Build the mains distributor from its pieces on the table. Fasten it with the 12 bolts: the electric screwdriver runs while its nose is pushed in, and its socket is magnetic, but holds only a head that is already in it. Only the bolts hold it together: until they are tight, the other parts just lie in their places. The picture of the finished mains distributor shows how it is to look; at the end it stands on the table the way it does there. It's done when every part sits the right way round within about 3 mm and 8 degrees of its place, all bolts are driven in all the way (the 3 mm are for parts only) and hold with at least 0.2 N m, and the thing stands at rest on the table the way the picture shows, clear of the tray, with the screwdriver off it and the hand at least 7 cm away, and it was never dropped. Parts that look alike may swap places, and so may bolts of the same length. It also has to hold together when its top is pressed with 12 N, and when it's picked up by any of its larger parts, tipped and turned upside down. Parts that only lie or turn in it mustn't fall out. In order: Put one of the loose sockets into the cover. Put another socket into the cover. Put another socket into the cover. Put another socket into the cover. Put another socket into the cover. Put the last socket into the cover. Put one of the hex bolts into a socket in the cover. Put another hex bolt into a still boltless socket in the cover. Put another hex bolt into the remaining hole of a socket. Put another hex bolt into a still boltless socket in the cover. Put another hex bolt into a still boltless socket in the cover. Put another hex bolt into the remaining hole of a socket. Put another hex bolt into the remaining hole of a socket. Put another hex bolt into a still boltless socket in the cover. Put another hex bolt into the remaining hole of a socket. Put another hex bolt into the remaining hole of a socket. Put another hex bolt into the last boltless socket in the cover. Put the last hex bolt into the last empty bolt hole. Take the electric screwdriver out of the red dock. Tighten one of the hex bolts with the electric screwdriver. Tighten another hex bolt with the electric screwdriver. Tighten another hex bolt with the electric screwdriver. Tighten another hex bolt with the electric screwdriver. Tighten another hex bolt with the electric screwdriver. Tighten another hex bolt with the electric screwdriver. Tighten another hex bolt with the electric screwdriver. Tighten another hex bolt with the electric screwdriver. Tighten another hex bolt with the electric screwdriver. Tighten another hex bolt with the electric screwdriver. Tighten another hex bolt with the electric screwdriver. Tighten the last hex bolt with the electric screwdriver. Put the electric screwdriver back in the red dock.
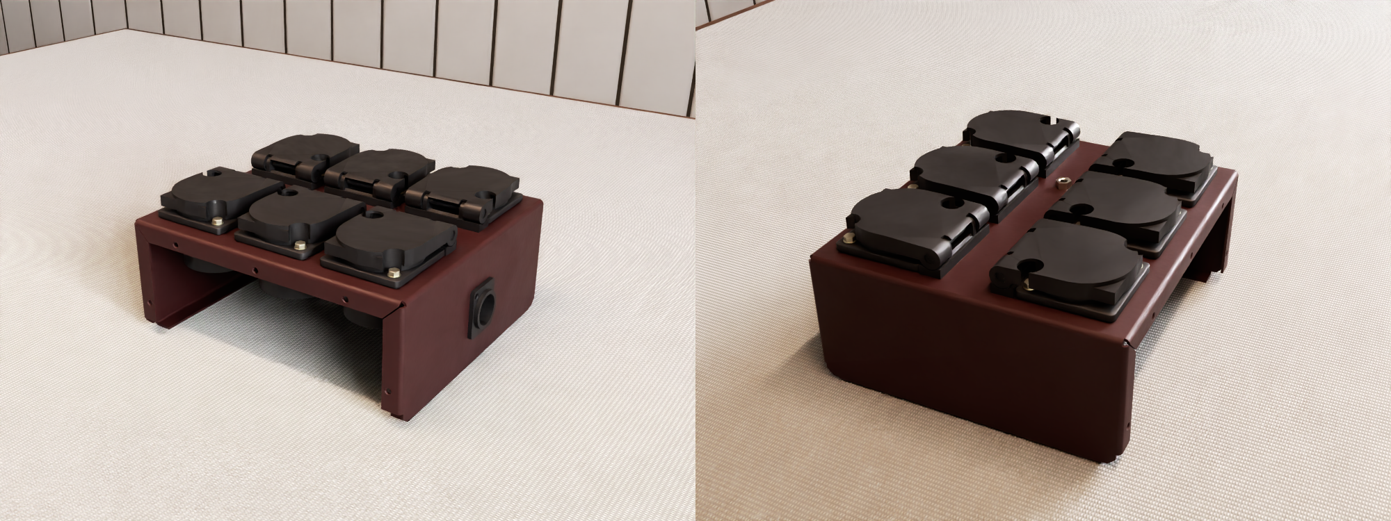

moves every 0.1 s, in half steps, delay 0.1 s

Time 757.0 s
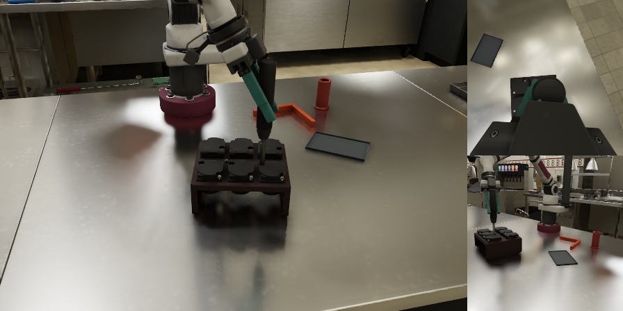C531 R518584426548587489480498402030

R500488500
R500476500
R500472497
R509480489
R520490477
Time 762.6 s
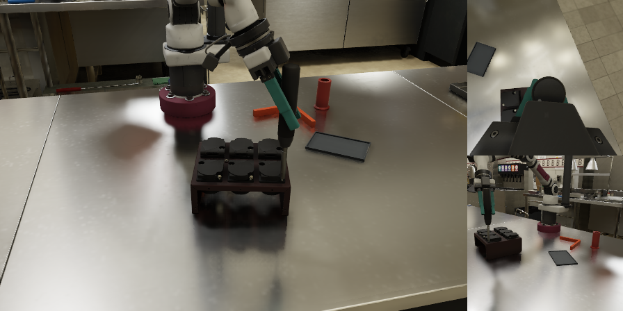C531 R527583417549587489480498402030

R500508500
hold
hold
hold
R500508503
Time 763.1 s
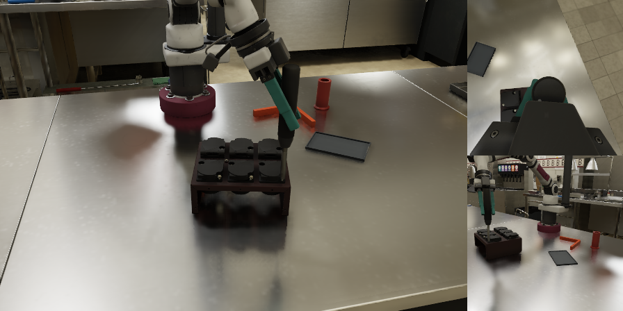C531 R527583417549587489480499402030

hold
R498506501
hold
hold
R500508500
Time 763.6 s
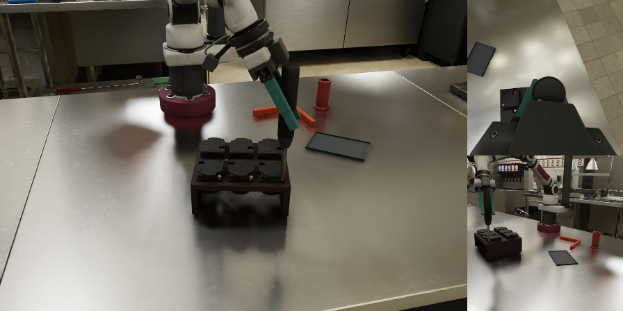C531 R527583417549586489481498402030

hold
hold
hold
hold
hold
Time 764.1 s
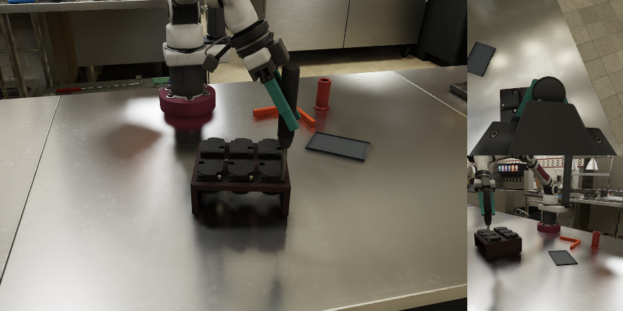C531 R527584417549587489480498402030

hold
hold
hold
R500508500
hold
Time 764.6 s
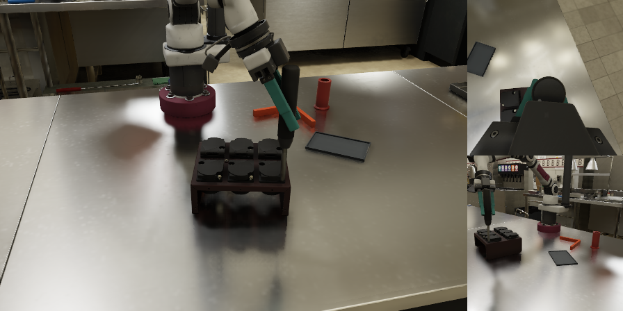C531 R527584417549587489480498402030

R500508500
hold
hold
hold
R500508500
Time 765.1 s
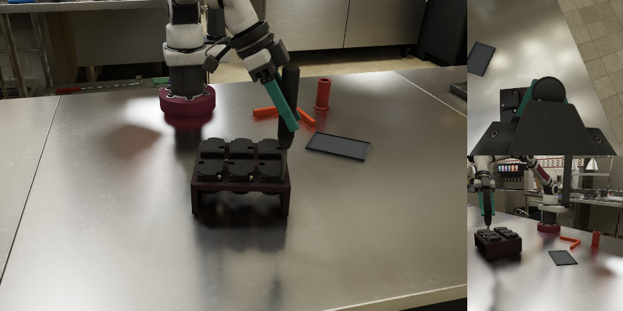C531 R527584417549587489480499402030

hold
hold
R501508502
hold
hold
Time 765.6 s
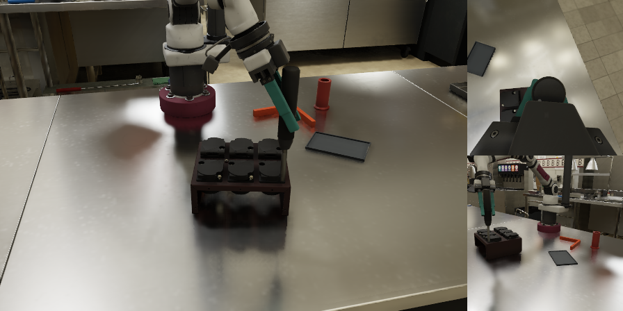C531 R527584417549587489481498402030

R498508501
hold
hold
hold
hold
hold
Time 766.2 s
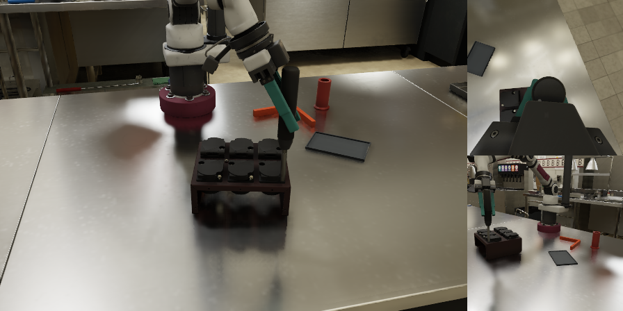C531 R527584417549586489481498402030

hold
hold
hold
hold
hold
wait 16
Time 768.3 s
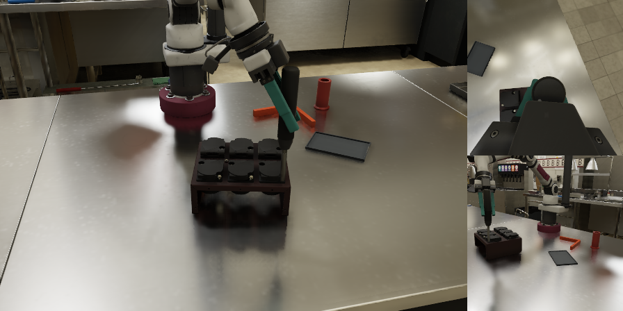C531 R527584417549586489481498402030

hold
hold
hold
hold
hold
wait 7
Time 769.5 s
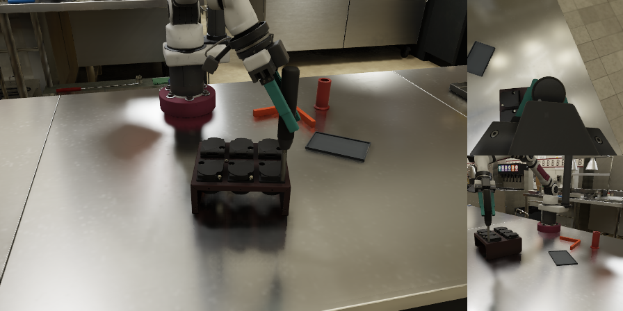C531 R527584417549586489481498402030

hold
hold
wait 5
R500506500
R500500500
R500496500
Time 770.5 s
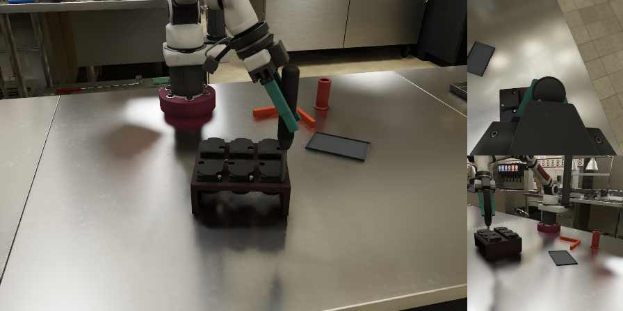C531 R527584417549587489481498402030

R500494500
R500488500
R500474500
R496470501
R482480500
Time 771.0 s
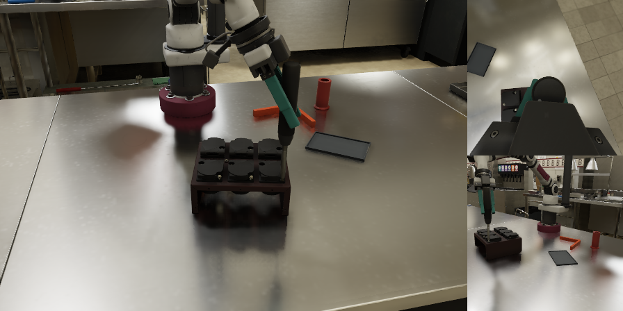C531 R526580417548587489480499402030

R465490499
R449496499
R443498502
R449500502
R463502503
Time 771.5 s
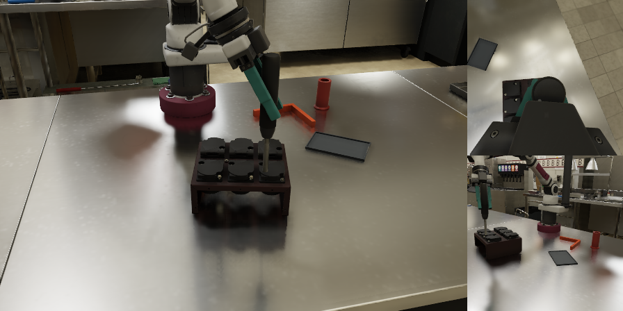C531 R515578417549587489480498402030

R481504503
R493502501
hold
hold
hold
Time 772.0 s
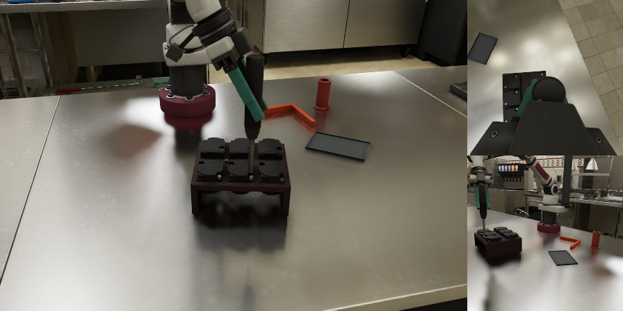C531 R512579417548587489480499402030

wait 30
R500498497
hold
R500500497
R500502500
R500504500
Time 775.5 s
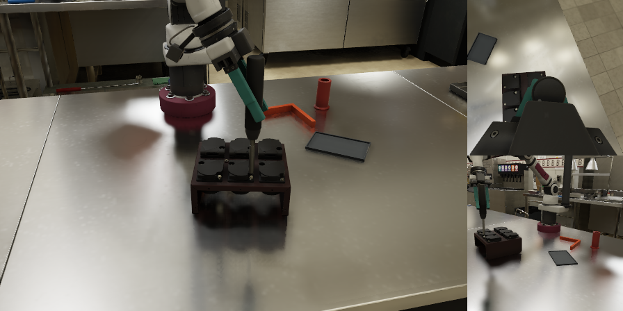C531 R512580417548587489480499402030

R500504500
R500506500
R500504500
R500504500
R500504500
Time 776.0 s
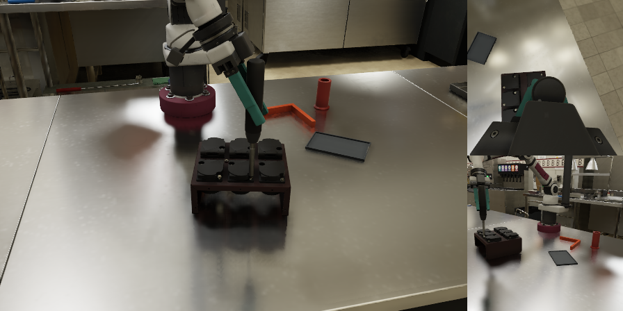C531 R512581417548587489480499402030

R498504501
R496502501
R496502501
R498504501
R500506500
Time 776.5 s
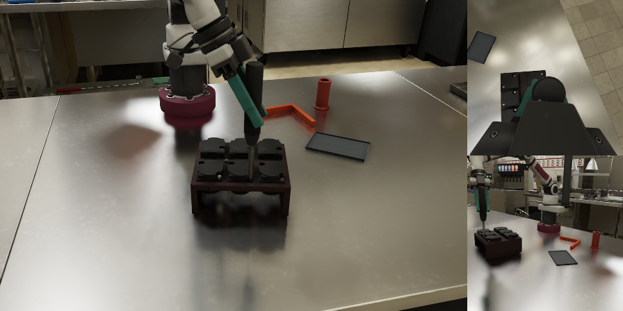C531 R511582417549587489480499402030

R501508502
R500508500
hold
hold
R501506502
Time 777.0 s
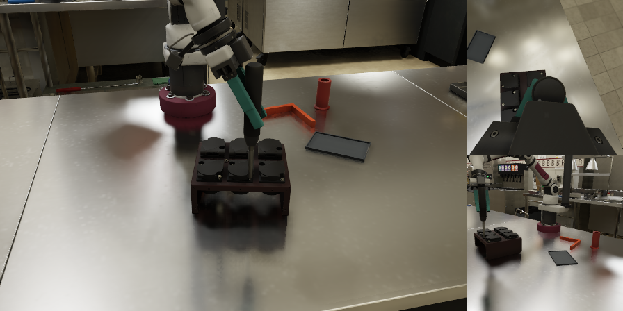C531 R511583417548587489480498402030

R501508502
hold
hold
hold
hold
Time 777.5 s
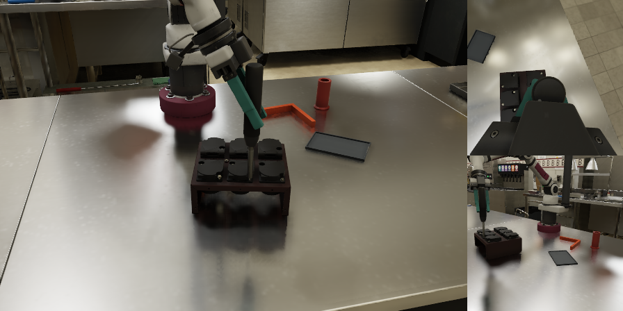C531 R511583417548587489480498402030

hold
hold
R501508502
hold
hold
